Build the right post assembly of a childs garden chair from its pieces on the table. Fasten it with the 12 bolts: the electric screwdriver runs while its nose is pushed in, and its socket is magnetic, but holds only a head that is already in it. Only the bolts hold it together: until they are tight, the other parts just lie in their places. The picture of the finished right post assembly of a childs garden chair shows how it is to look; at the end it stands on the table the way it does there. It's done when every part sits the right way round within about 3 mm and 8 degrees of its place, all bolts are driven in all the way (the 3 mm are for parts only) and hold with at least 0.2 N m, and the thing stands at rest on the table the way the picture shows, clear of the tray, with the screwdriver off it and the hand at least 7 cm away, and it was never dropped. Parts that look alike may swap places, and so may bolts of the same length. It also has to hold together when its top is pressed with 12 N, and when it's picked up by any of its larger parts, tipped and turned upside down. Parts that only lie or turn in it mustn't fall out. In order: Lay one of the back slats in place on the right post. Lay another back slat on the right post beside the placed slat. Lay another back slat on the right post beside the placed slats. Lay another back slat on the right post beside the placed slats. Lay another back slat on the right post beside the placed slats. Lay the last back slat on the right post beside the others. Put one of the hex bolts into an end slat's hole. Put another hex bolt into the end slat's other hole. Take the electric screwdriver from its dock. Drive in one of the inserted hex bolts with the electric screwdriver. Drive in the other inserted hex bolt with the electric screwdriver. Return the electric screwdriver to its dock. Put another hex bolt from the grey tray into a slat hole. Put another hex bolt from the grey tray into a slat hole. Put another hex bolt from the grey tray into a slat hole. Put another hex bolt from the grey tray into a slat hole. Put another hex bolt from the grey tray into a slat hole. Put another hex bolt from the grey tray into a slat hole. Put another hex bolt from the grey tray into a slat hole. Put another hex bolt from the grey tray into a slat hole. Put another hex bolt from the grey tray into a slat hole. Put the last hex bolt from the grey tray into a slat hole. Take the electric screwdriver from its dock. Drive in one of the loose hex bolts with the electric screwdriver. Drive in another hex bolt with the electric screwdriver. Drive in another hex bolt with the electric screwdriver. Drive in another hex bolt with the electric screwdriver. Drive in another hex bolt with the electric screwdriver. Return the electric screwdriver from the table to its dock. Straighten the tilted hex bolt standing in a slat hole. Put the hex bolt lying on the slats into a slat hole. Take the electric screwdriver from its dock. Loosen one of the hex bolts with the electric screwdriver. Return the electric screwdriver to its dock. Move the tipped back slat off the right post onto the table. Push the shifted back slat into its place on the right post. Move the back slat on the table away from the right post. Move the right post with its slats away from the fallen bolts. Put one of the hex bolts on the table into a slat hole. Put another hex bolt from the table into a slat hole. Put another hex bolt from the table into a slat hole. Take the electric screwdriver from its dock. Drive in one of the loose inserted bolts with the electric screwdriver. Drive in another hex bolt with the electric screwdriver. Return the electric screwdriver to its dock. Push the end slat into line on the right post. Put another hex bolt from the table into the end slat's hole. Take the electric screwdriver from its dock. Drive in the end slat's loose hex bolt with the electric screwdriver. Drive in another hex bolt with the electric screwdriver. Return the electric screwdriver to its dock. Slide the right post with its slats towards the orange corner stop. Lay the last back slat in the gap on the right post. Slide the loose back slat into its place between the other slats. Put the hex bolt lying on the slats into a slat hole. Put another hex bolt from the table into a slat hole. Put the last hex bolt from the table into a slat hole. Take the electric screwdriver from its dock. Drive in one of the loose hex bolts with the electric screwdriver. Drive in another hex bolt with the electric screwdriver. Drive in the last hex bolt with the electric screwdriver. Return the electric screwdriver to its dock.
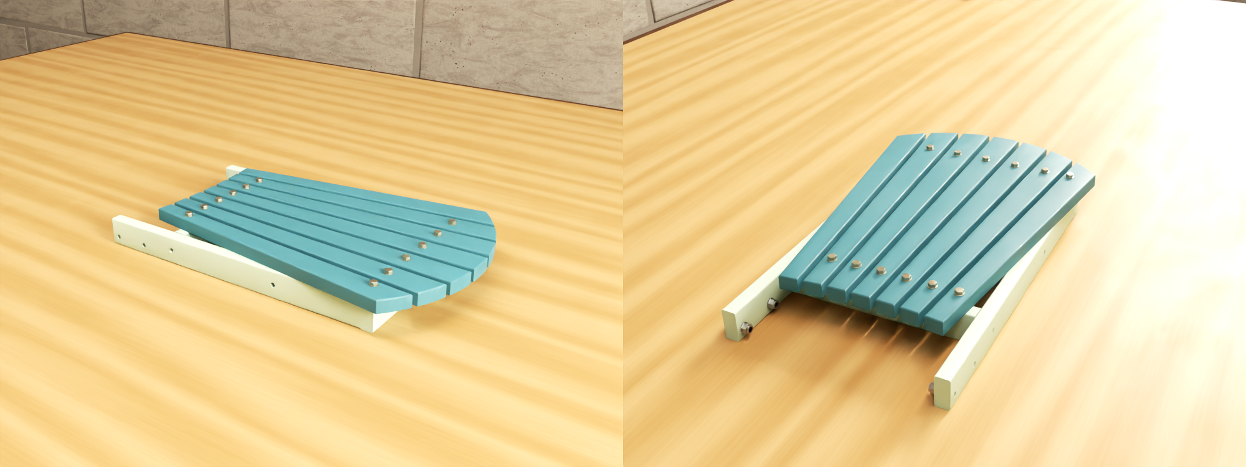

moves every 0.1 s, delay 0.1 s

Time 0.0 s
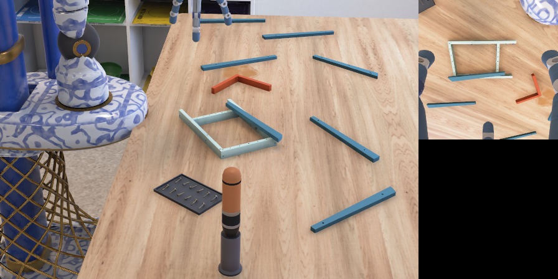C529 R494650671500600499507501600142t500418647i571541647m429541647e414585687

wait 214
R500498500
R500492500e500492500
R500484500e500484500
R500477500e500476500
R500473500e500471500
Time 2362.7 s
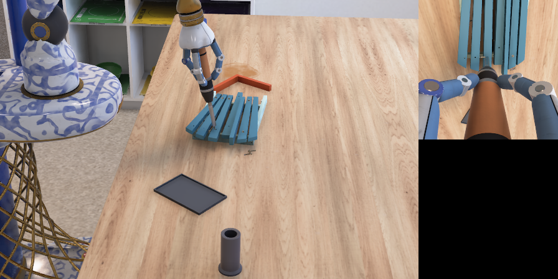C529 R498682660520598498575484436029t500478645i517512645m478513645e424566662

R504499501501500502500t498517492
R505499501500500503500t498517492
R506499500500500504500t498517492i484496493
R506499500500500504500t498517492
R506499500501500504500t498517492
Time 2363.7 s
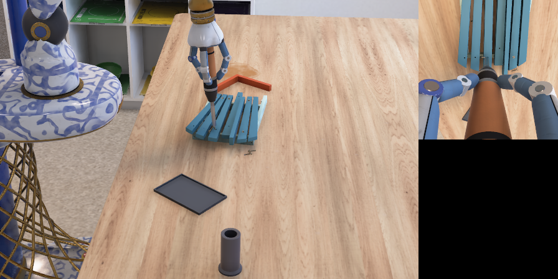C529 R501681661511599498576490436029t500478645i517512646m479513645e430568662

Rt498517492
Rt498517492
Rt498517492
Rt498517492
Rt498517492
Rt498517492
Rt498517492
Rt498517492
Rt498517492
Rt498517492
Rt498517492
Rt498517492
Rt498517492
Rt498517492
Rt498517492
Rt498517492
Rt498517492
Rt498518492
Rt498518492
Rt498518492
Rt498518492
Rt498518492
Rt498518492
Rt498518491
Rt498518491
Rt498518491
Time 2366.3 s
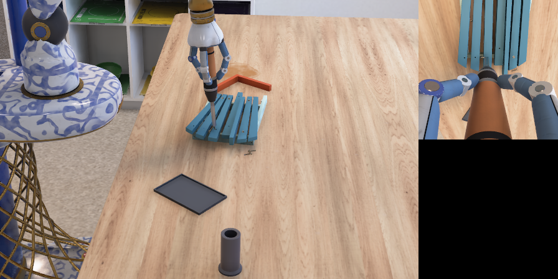C529 R501681661511599498576490436029t500478645i517512646m479513645e430568662

Rt498518491
Rt498518491
Rt498518491
Rt498518491
Rt498518491
Rt498518491
Rt498518491
Rt498518491
Rt498518491
Rt498518491
Rt498518491
Rt498518491
Rt498518491
Rt498518491
Rt498518491
Rt498518491m528481479
Rt498518491
Rt498518491
Rt498518491
Rt498518491
Rt498518491
Rt498518491
Rt498518491
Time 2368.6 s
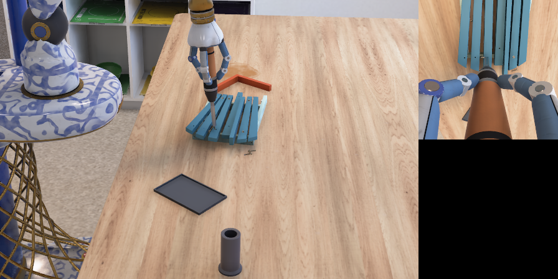C529 R501681661511599498576490436029t500478645i517512646m479513645e430568662

Rt498518491i484494493
R501499500t498518491
R503499500500500502500t498518491
R505499500500500503500t498518491
R505499500500500504500t498518491
R505499500500500503500t498518491m529480479
R506499500500500503500t498518491i484494492m529480478
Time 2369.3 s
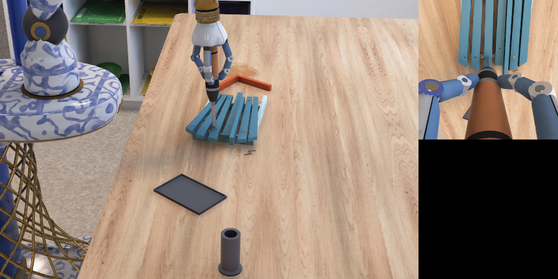C529 R503681661507600498576493436029t500478645i517512646m479513645e433570662

R505499500500500503500t498518491m528480479
R503500500500500502500t498518491
Rt498518491
Rt498518491
Rt498518491
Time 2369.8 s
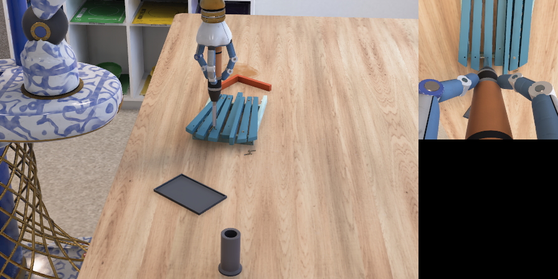C529 R504681661503600497576496436029t500478645i517512646m479513645e436571662

R500499500t498518491
Rt498518491
Rt498518491
Rt498518491
Rt498518491
Rt498518491
Rt498518491
Rt498518491
Rt498518491
Rt498518491
Rt498518491
Rt498518491
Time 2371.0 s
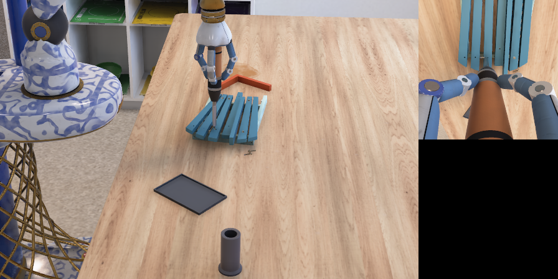C529 R504681661503600497576496436029t500478645i517512646m479513645e436571662

Rt498518491
Rt498518491
Rt498518491
Rt498518491
Rt498518491
Rt498518491
Rt498518491
Rt498518491
Rt498518491
Rt498518491i484493492
Rt498518491
Rt498518491
Rt498518491
Rt498518491m529480479
Rt498518491
Rt498518491m528480479
Rt498518491
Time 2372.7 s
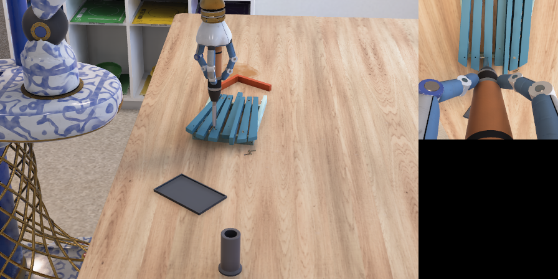C529 R504681661503600497576496436029t500478645i517512646m479513645e436571662

Rt498518491
Rt498518491
Rt498518491
Rt498518491
Rt498518491
Rt498518491
Rt498518491
Rt498518491
Rt498518491
Rt498518491
Rt498518491
Rt498518491
Rt498518491
Rt498518491
Rt498518491
Rt498518491
Rt498518491
Rt498518491
Rt498518490
Rt498518490
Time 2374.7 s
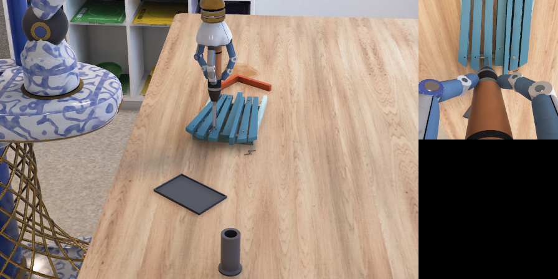C529 R504681661503600497576496436029t500478645i517512646m479512645e436571662

Rt498518491
Rt498518491
R502499500500500502500t498518491
R504500500500500503500t498518491i484493491
R506500500500500504500t498518491
R505500500501500504500t498518491m527481480
R505500500501500504500t498518491
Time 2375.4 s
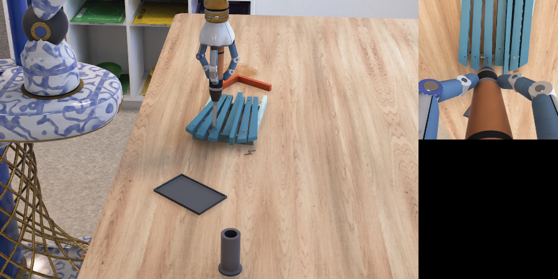C529 R506681661499600497577499436029t500478645i517512645m479512645e440573662

R505500500500500504500t498518491
Rt498518491
Rt498518491m528480480
Rt498519491m527481480
Rt498519491
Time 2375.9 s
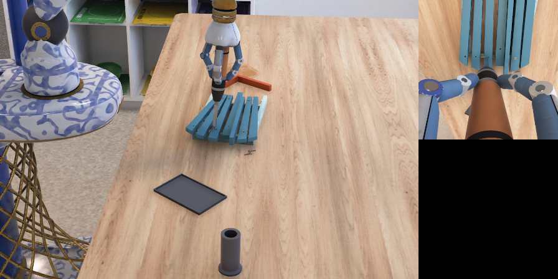C529 R507681661494600497577503436029t500478645i517512645m479512645e442575662

R500499500t498518491
Rt498518491
Rt498519491
Rt498519491m528480480
Rt498519491
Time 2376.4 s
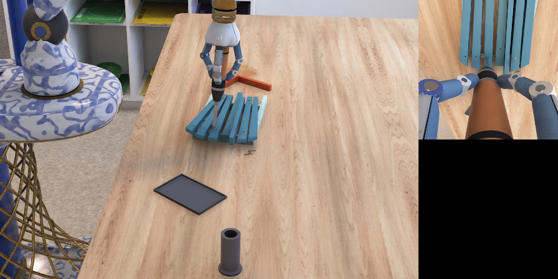C529 R507681661494600497577503436029t500478645i517512645m479512645e442575662

Rt498519491m527481480
Rt498519491
Rt498519491
Rt498519491
Rt498519491m528480480
Rt498519491
Rt498519491m527481480
Rt498519491
Rt498519491
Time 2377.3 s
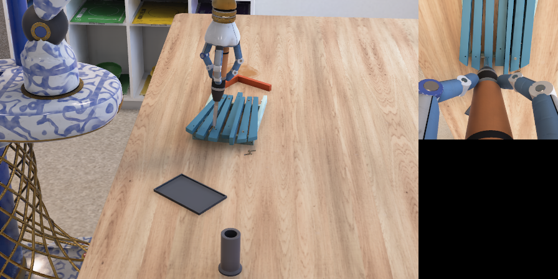C529 R507681661494600497577503436029t500478645i517512645m479512645e442575662

Rt498519491
Rt498519491
Rt498519491m528480480
Rt498519491
Rt498519491m527481480
Rt498519491
Rt498519491
Rt498519491m528480480
Rt498519491
Rt498519491m527480480
Rt498519491m527481481
Rt498519491
Rt498519491m527480480
Rt498519491m528480480
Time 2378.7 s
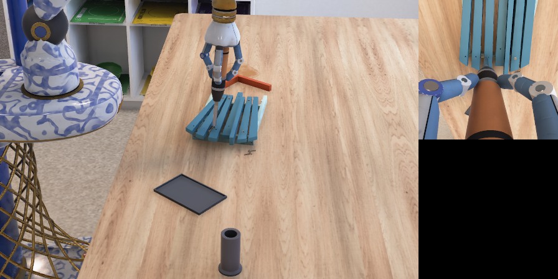C529 R507681661494600497577503436029t500477645i517512645m479512645e442575662

Rt498519491i484492491m527480480
R502500500500500501500t498519491
R504500500500500503500t498519491
R506500500500500504500t498519491
R506500500500500504500t498519491m528480480
R506500500500500503500t498519491
R505500500500500503500t498519491
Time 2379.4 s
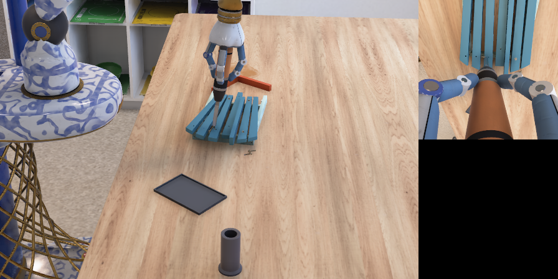C529 R510681661488599496576507436029t500477645i517511645m479512645e447578663

R503500500t498519491
Rt498519491
Rt498519491
Rt498519491
Rt498519491
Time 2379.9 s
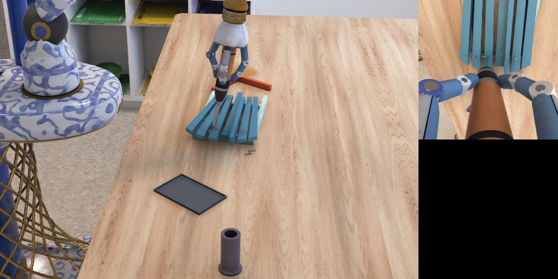C529 R510682661486599496576508436029t500477645i517511645m479512645e449579663

Rt498519491
Rt498519490
Rt498519491
Rt498519491
Rt498519491
Rt498519491
Rt498519490
Rt498519490
Rt498519491
Rt498519491
Rt498519491
Rt498519491
Rt498519491
Rt498519491
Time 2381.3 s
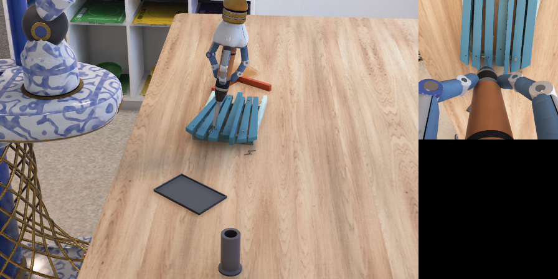C529 R510682661486599496576508436029t500477645i517512645m479512645e449579663

Rt498519491
Rt498519491
Rt498519490
Rt498519490
Rt498519491
Rt498519491m527481480
Rt498519491
Rt498519491
Rt498519491
Rt498519491m527481481
Rt498519491
Rt498519491
Rt498519491
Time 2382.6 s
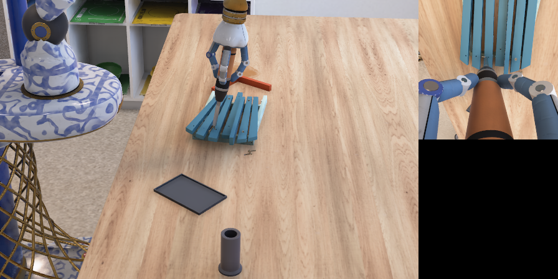C529 R510682661486599496576508436029t500477645i517512645m479512644e449579663

Rt498519491
Rt498519491
Rt498519491
Rt498519491
Rt498519491
Rt498519491
R501500500501500500500t498519491
Rt498519491
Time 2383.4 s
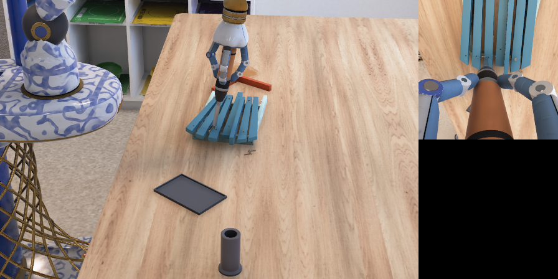C529 R511682661485599496576509436029t500477645i517512645m479512644e449579663

Rt498519491
Rt498519491
Rt498519491
Rt498519491
Rt498519491
